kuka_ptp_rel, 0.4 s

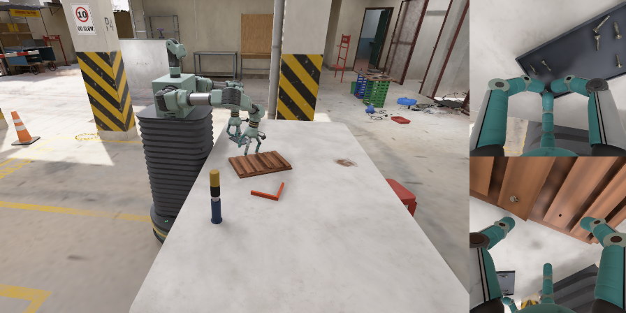R joints 99 15 -122 90 -95 83 16, 470 -91 42, -20 -10 -98, -88 -43 22, 110, tips 0 -63 147, 54 31 147, -54 31 147. L joints 78 42 -99 130 -139 100 16, 357 163 17, 0 0 -100, 72 -69 0, 12, tips 0 14 133, 12 -7 133, -12 -7 133. Torso joints 299. Base. Camera 585 -1430 702, -13 88 -47, 99 14 0

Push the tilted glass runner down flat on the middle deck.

R: PTP_REL {A1 -0.13, A2 0.06, A3 -0.08, A4 -0.15, A5 -0.05, A6 -0.09, A7 -0.14}
R: GRIP(110.2)
